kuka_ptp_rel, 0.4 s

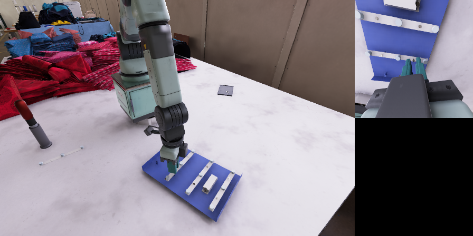R joints 13 51 3 112 -8 18 -41, 425 -110 60, -2 0 -100, 62 -78 -1, 14. Camera 772 -309 553, -69 44 -58, 56 83 -3

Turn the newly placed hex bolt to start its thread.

PTP_REL {A1 0.36, A2 -0.05, A3 0.22, A4 0.60, A5 -0.02, A6 -1.30, A7 -0.26}
GRIP(0.2)
